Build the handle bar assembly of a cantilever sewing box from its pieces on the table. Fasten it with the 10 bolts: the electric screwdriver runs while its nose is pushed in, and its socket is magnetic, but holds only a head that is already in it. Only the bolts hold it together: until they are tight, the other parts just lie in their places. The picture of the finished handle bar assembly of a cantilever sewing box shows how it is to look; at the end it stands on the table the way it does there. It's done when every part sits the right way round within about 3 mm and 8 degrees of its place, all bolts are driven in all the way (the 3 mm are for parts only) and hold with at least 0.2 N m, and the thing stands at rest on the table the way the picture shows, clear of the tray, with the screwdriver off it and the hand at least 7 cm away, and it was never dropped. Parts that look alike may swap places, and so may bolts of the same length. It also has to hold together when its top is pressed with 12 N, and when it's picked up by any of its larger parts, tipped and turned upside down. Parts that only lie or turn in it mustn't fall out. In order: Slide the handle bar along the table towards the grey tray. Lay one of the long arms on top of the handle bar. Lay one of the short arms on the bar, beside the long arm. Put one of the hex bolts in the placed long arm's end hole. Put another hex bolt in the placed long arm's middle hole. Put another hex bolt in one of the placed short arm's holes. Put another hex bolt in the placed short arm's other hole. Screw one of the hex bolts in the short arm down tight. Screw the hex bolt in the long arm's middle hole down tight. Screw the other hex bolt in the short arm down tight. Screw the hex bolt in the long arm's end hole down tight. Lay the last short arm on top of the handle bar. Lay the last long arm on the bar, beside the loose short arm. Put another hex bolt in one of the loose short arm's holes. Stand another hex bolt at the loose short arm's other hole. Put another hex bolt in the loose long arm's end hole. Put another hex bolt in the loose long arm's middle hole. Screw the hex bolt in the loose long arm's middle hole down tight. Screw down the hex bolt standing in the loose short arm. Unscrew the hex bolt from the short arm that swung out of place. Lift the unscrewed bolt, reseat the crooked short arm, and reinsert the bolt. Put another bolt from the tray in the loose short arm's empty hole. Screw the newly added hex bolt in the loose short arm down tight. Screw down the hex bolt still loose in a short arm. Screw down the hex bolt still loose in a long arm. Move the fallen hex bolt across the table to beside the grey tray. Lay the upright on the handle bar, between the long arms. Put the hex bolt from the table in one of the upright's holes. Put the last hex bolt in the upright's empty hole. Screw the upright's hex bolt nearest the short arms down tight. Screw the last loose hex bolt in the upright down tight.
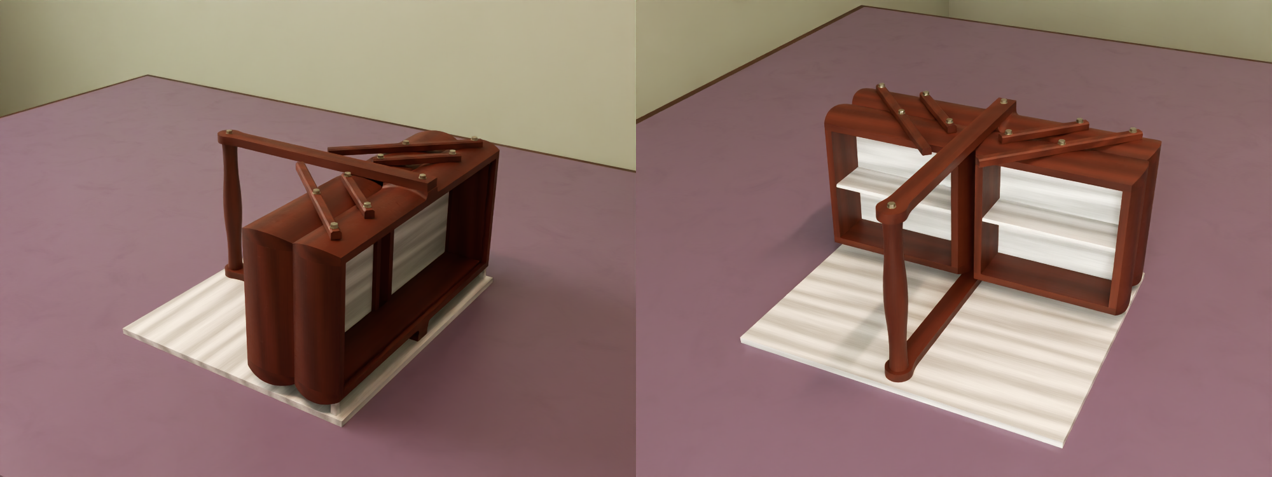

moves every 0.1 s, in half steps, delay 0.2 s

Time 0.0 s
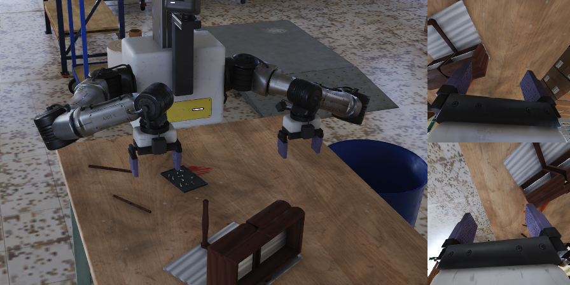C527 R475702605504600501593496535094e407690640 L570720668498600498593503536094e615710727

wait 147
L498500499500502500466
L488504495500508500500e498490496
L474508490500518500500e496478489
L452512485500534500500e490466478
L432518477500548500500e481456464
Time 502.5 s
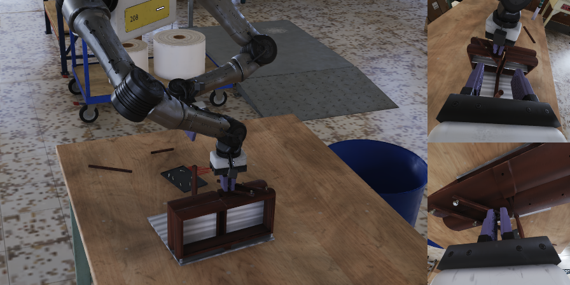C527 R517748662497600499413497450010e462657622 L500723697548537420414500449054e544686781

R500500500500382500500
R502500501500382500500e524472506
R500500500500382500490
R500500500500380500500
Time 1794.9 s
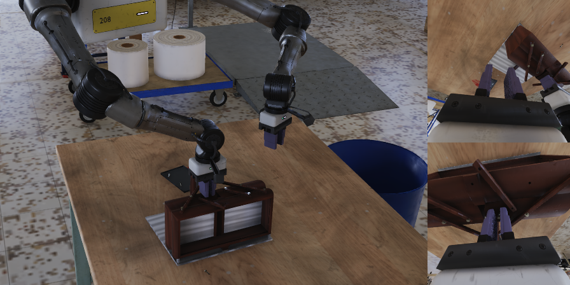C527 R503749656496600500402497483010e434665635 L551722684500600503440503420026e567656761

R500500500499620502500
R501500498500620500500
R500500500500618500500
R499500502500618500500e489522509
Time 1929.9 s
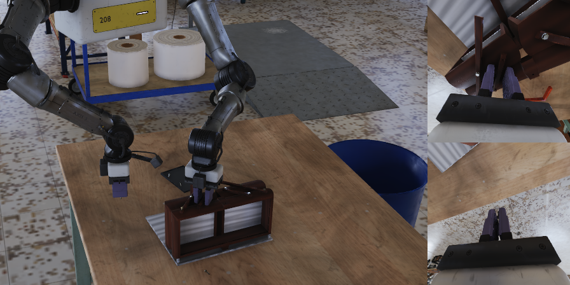C527 R447734626500600496516496401006e387634609 L502747646497600500595503470020e524689724

R561500530500504500500 L501448508498500499480
R580504539498514499500 L493452529497500497500e530496524
R589510544498528499500 L484468558495502496500
R594514548500540500500 L475484582494502495500
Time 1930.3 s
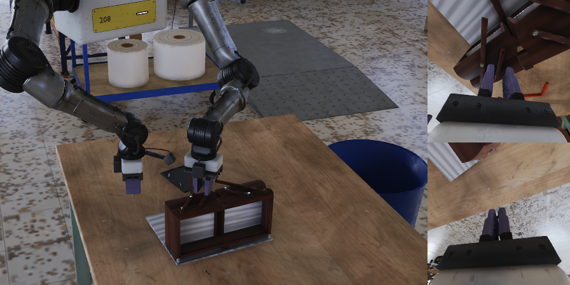C527 R459734631500600496511496401006e399637611 L501738648498600499595502470017e528688727

R595514549500552500500e585534530 L472492595492502493500
R595512546500558500500 L472496598492502493500
R592510544500558500500 L473502594493502496500
R588510543498556499500 L473512588494502498500
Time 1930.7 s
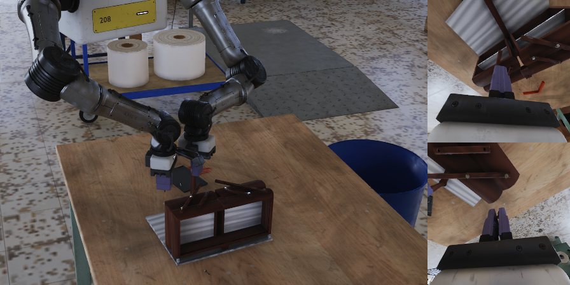C527 R479737642498600496475496403006e417645617 L496735668503600493595495469000e534692743

R583510542498552499500 L474522584494502498500
R572508537500544500500 L477534581494502500500
R556504531500536500500 L478544579495504503500
R538502520498526499500e534506525 L477556578496504505500
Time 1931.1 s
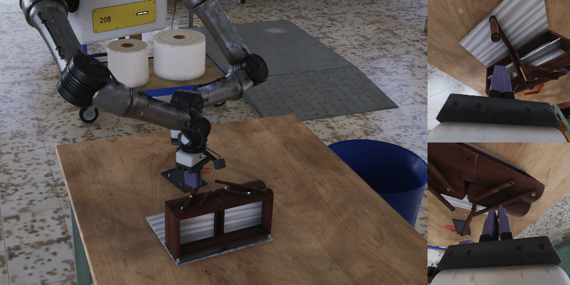C527 R496739651497600498440496420006e431652626 L490740686504599488594492468000e535695759

R526502513498516499500 L472566580496504507500
R513502506500508500500 L475572577496506507500
L480576571496506507500
L483576565498504509500e496500550
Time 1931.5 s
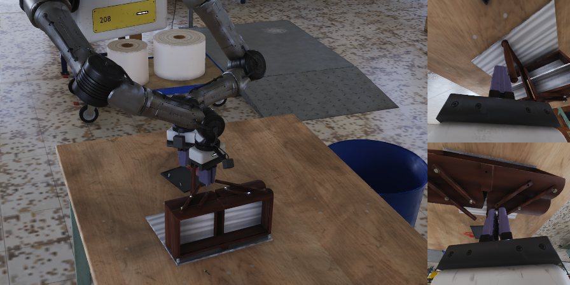C527 R502740655497600497429496429006e437653630 L485753704499599485593495464000e534696775

L480576565498504509500
L480574565496506507500
L477574568496506507500
L481568555496504507500
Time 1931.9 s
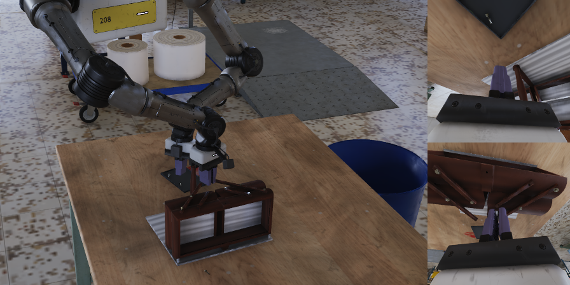C527 R502740655497600498429496429006e437653630 L481770718493598483592500461000e532697786

L488554535499502504500
L494538516500502503500
L498526506
L500518503
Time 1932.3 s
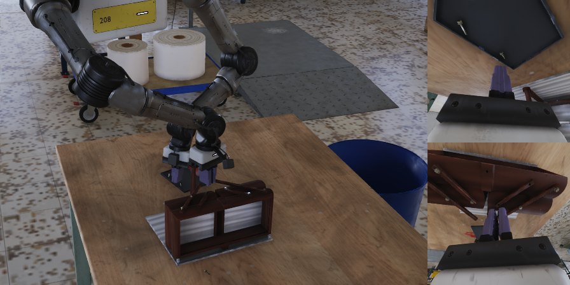C527 R502740655497600497429496429006e437653630 L478782726489598481591503459000e529698790

L500512503
L503506508
L508502515
L510500519
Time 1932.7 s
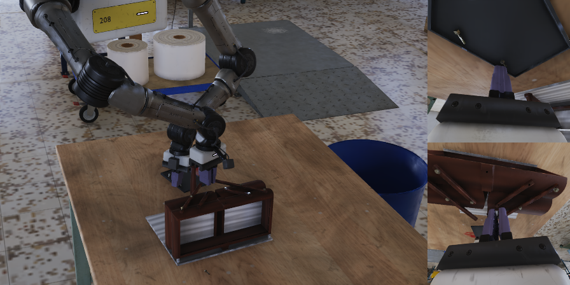C527 R502740655497600497429496429006e437653630 L478785727488598482591503459000e528698790

L510498519
L508500518
L510500516
L507496514
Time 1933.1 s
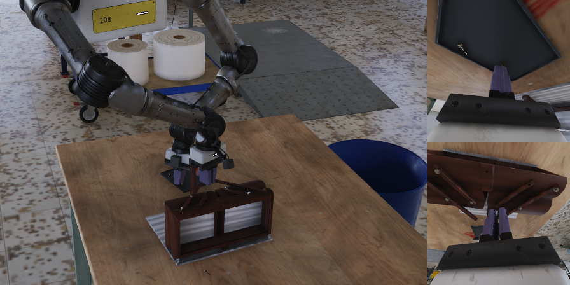C527 R502740655497600498429496429006e437653630 L480785732488598482591503459000e529697793

L503492505500500500514
L497486495505500497510
L490476481514500493500
L487470472519500490500e499512459
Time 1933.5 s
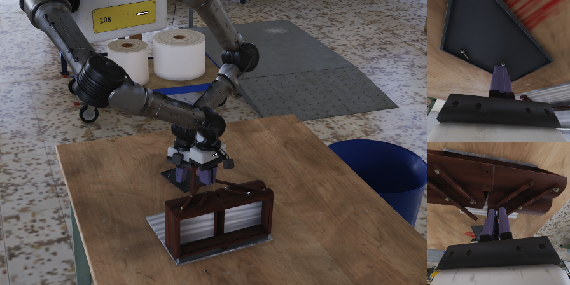C527 R502740655497600498429496429006e437653630 L481783733489598483591503459000e530696794

L490468472522500490500
L490472478518500492500
L491482486512500495500
L494490495508500497500
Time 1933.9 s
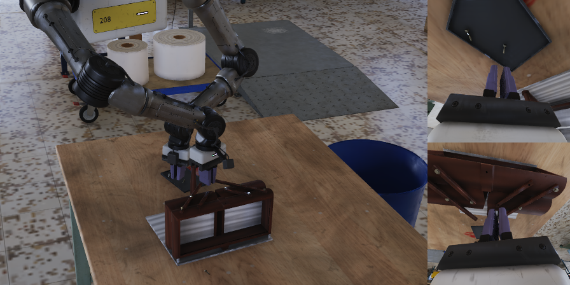C527 R502740655497600497429496429006e437653630 L479777727496600497591503459010e529699786

hold
hold
hold
hold
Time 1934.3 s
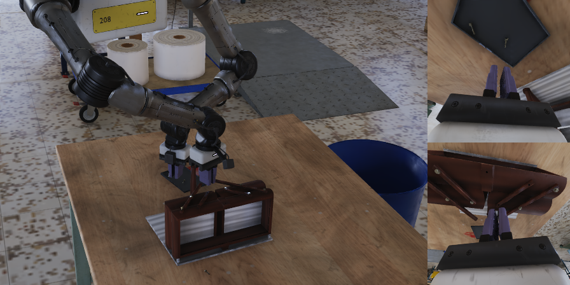C527 R502740655497600497429496429006e437653630 L478776727497600500591503459010e528699784

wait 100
R500506500
R500512500
R500518500
R501522498
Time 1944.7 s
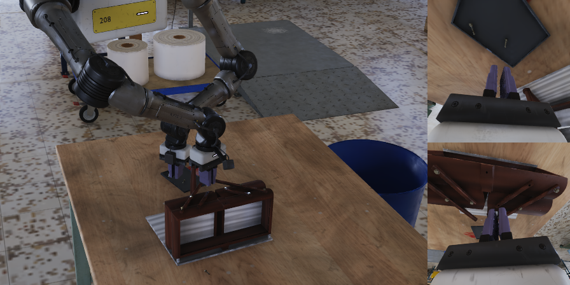C527 R502741655497600498429496429006e437654631 L478776727497600500591503459010e528699784

R501518498
R500512500
hold
R500502500
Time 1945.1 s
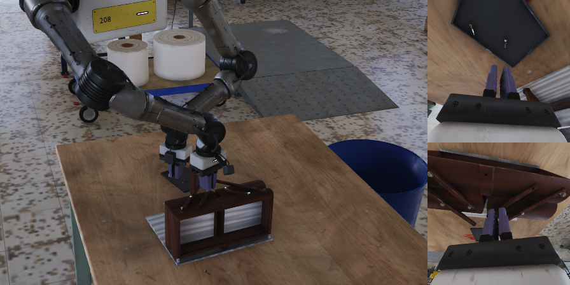C527 R503745655497600498429496429006e437657632 L478776727497600500591503459010e528699784

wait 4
R498502499
hold
R500504500
R500504500
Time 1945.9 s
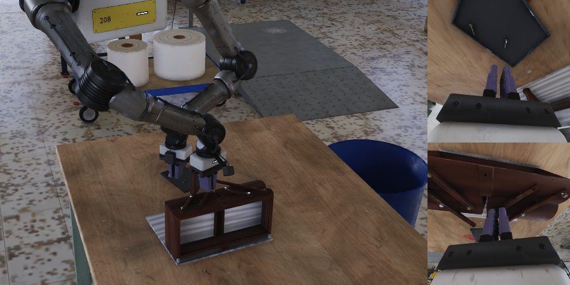C527 R502745655497600498429496429006e437657632 L478776727497600500591503459010e528699784

R500504500
R500504500
R499502502
hold
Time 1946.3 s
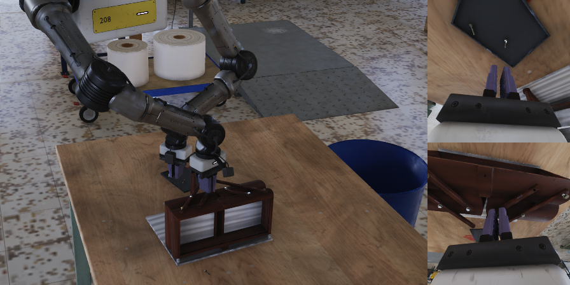C527 R502746655497600498429496429006e437658633 L478776727497600500591503459010e528699784

hold
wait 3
R500502500
R500504500
hold
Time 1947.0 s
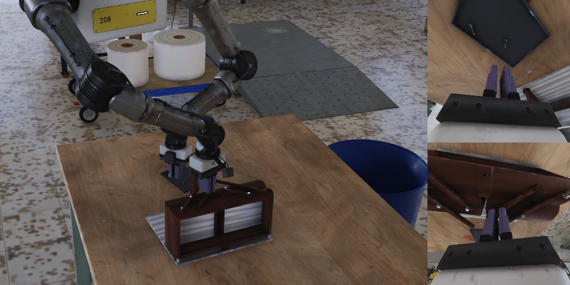C527 R502746655497600497429496429006e437658633 L478776727497600500591503459010e528699784

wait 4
R500502500
R500504500
R500504500
R500504500
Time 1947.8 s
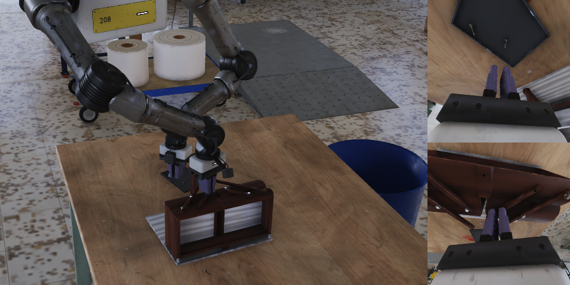C527 R502747655497600498429496429006e437658633 L478776727497600500591503459010e528699784

R500506500
R500506500
R500504500
hold
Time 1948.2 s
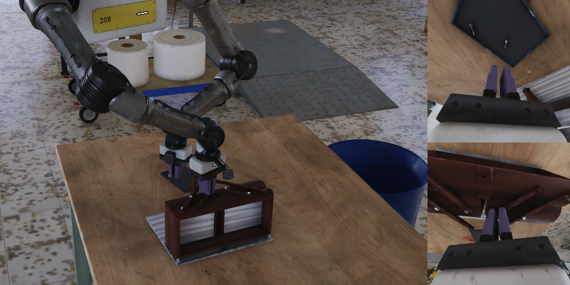C527 R502748655497600498429496429006e437659634 L478776727497600500591503459010e528699784

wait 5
R501502498500498500500
R503502500500478500500
R504502498500456497500
R503502500500448497500
R503502500500446500500e508490499 L503500500
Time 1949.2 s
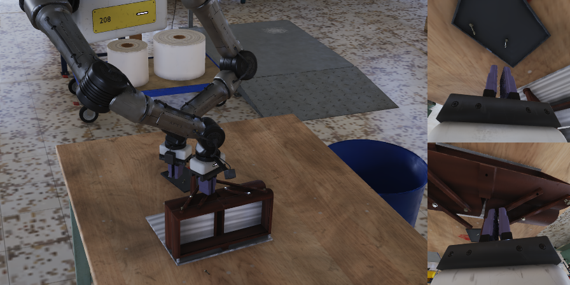C527 R502748655497600497442496419006e438658634 L478776727497600500591503459010e528699784

R501504498500444500500
R501504498500444497500
R501504498500446497500
R503504497500446500500
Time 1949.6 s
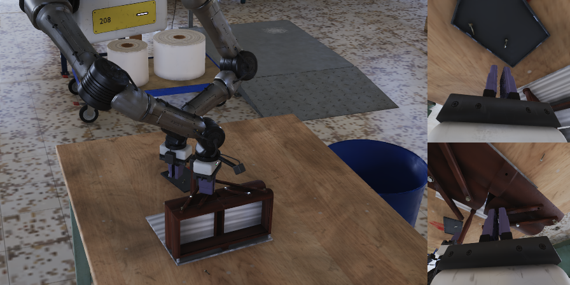C527 R503748654499600496484496401006e439656633 L478776727497600500591503459010e529700784

R504504498500444500500
R504504498498448499500e509492505
R503504500498468499500
R503504500498496499500
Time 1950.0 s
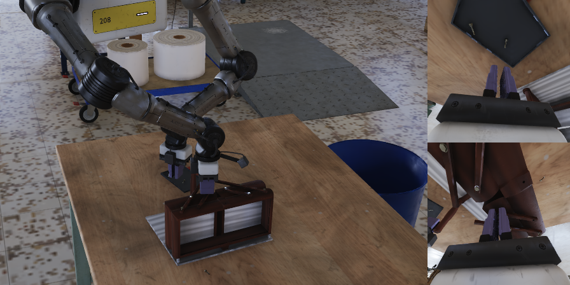C527 R503748653500600496519496402006e440655633 L478776726497600500591503459010e528699784

R503504500500544500500
R503504500501586498500
R503504500500606497500e492514501
R503502500498612499500
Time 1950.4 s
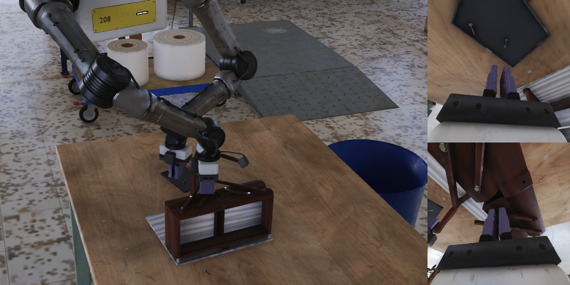C527 R503748654499600496491496400006e439656634 L478776727497600500591503459010e528699784

R504502498498612499500
R504502498498612499500e492516501
R503502497498612499500
R503502497500612500500
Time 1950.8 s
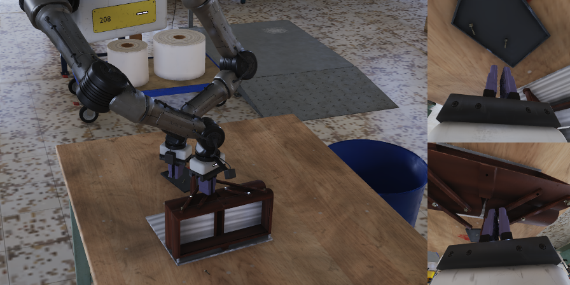C527 R502748655496600498415496448006e437659634 L478776727497600501591503459010e528699784

R503502497500610500500e490516505
R503502497498610499500
R503504497498612499500
R501502496498612499500
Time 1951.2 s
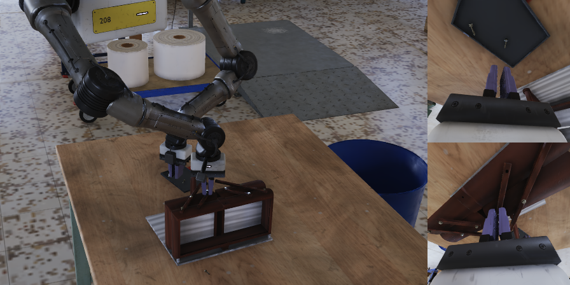C527 R503748657496600502402495517006e435663634 L478776727497600500591503459010e528699784

R500502497498612499500e489518506
R500502497500612500500
R500502497500612500500
R498502496500610500500e489522506
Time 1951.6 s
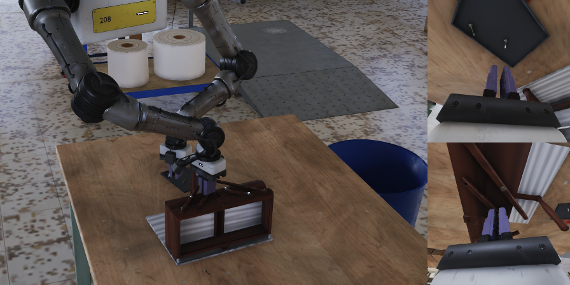C527 R505748657499600504456495590006e432667636 L478776727497600500591503459010e528699784

R498502496500610500500
R500504497500610500500
R498502499499610502500
R498502499499612502500e489522512
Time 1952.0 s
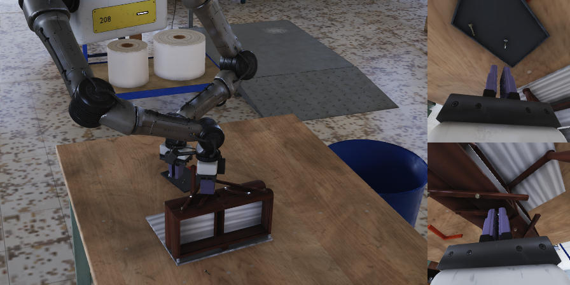C527 R506748657502600504526495596006e430672638 L478776727497600501591503459010e528699784

R498502499500612500500
R498502499500610500500
R500502500500610500500e490524518
R500502500500610500500
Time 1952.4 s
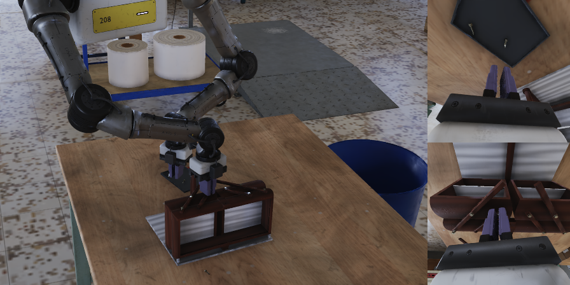C527 R506748655504600502593496536006e427678641 L478776727497600501591503459010e528699784

R501502498498610499500
R501502498498608499500e491526522
R501502498500608500500
R501504498500610500500
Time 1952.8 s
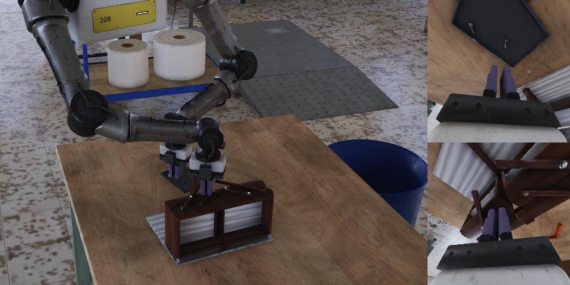C527 R505748653503600498590496456006e425683645 L478776727497600501591503459010e528699784

R501502498498612499500e492528527
R503502500498602499500e493534539
R501502498498564499500
hold
